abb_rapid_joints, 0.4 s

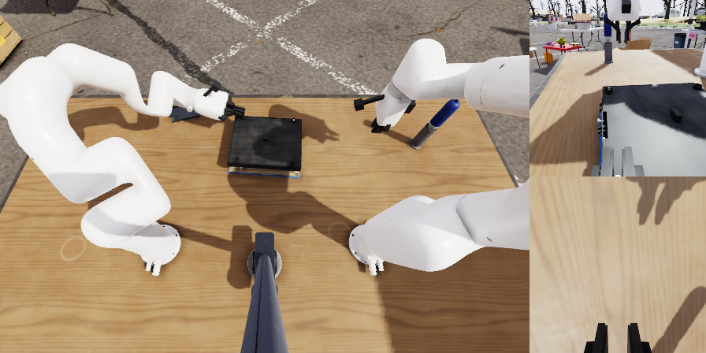R joints 28 -18 -34 146 -13 49 -80, 418 -376 150, 1 0 -100, 99 -13 1, 15. L joints -35 47 40 113 56 66 -142, 521 98 103, -17 -97 -18, -98 18 0, 6. Head 0 63. Camera -97 0 788, 45 0 -89, 0 -100 0
T_ROB_R: MoveAbsJ [27.6,-17.9,-34.5,146.0,-13.2,49.4,-79.8], vmax, fine, tool0;
T_ROB_R: g_MoveTo 15.0;
T_ROB_L: MoveAbsJ [-34.9,46.6,40.4,112.9,55.9,65.5,-141.8], vmax, fine, tool0;
T_ROB_L: g_MoveTo 6.1;
Set_head [-0.1,63.0];

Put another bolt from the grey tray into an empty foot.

T_ROB_L: MoveAbsJ [-34.8,46.9,40.2,112.8,55.7,65.4,-142.0], vmax, fine, tool0;
T_ROB_L: g_MoveTo 0.3;
Set_head [-0.2,63.0];
